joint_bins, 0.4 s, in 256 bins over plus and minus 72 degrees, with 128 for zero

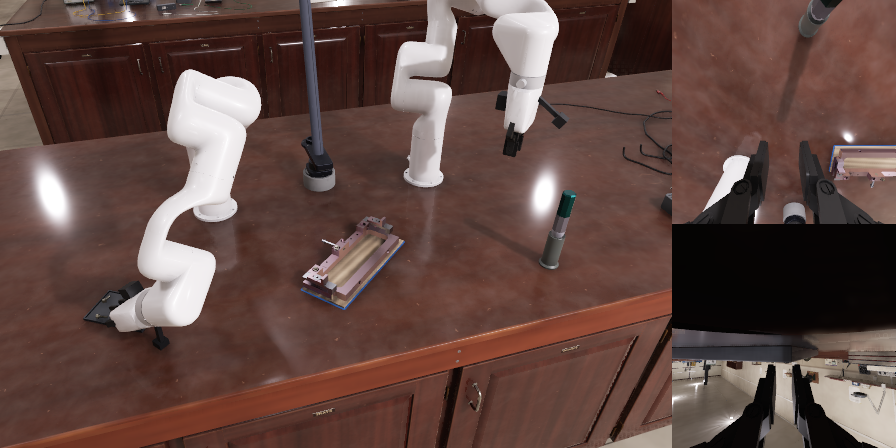R joints 19 52 -37 98 -17 77 135, 455 -564 39, -67 -54 -51, 63 -78 0, 16. L joints 32 -35 -34 135 -19 75 -132, 390 395 270, 0 0 -100, 65 -76 0, 30. Camera 1365 -339 839, -78 23 -58, 28 96 0

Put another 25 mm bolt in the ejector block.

127 130 128 127 128 126 128 45 128 128 128 128 128 128 128 87
